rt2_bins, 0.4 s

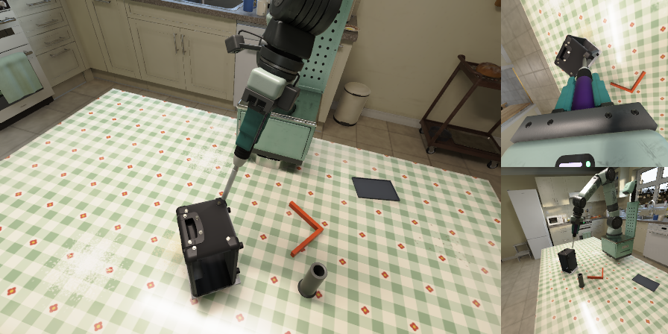R 413 -5 371, 25 -20 -95, -95 11 -28, 30. Camera 764 76 651, -70 -14 -70, -28 95 9

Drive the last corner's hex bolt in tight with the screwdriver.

0 125 134 125 120 125 128 255
